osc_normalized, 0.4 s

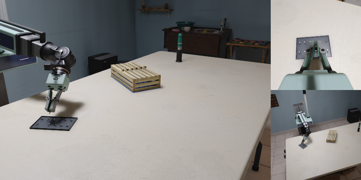R 654 -98 62, 33 -69 -65, -90 -43 0, 6. Base. Camera 1404 -630 449, -53 77 -35, 82 57 -1

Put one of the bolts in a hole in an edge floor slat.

[0.149, 0.534, 0.129, 0.294, 0.154, 0.127, 1.00, 0.000, 0.000, 0.000]
